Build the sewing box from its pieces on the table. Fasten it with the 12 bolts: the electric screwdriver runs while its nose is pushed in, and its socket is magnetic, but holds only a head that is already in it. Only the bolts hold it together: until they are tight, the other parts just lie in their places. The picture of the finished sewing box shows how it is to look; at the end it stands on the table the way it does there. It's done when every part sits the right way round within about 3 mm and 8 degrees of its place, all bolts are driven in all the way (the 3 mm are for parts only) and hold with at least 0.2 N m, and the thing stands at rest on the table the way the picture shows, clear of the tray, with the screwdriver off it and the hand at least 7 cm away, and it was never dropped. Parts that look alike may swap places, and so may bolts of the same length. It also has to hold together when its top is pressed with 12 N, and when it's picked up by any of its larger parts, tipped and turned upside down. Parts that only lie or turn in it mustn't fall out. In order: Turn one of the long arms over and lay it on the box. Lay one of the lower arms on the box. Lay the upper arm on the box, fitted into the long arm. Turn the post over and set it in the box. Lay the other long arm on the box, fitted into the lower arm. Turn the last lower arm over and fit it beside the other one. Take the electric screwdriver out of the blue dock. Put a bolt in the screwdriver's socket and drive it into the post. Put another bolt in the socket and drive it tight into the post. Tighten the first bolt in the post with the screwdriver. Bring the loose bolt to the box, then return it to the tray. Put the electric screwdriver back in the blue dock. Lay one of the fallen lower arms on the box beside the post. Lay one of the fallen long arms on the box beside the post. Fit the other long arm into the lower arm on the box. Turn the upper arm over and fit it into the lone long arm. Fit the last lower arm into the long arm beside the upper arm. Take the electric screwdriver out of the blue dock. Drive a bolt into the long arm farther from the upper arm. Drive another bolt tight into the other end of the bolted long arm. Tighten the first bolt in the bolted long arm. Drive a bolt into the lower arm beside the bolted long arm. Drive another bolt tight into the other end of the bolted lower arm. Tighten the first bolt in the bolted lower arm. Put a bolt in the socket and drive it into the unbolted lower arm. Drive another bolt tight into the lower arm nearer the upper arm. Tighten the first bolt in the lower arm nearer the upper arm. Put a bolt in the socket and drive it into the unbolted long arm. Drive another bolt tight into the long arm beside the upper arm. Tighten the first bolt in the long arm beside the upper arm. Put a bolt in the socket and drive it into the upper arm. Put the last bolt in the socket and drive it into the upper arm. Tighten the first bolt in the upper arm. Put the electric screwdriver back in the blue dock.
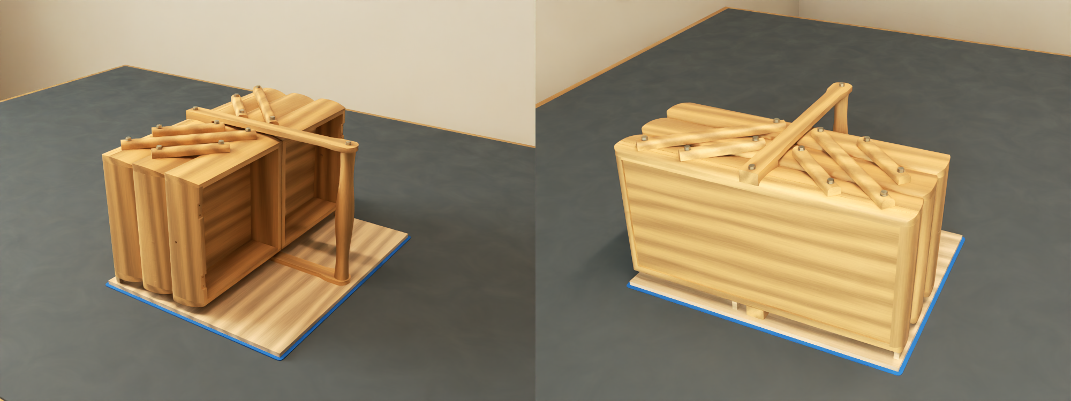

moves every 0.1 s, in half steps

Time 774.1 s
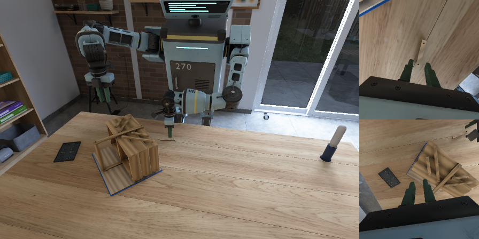C533 R415606451500600500599500486020e390542523 L488668469500600499500501600030e565609464

hold
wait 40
L500504500500500500503
L500510500
L500520503500500500495
L500530503
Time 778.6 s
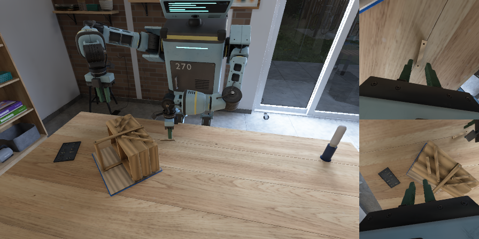C533 R415606451500600500599500486020e390542523 L488671469500600499500501600028e565610465

L499532501500500500495
L500526500500500500495
L500518500
L500514500
L500510500501500501497
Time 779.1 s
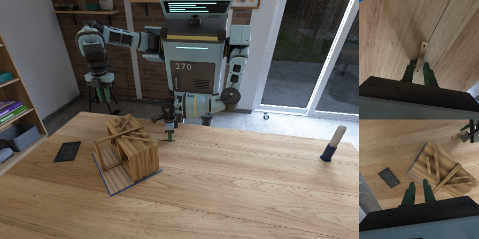C533 R415606451500600500599500486020e390542523 L488677469500600500500500600020e564612467

L500506500
L500504500
hold
hold
L500500500499500499495
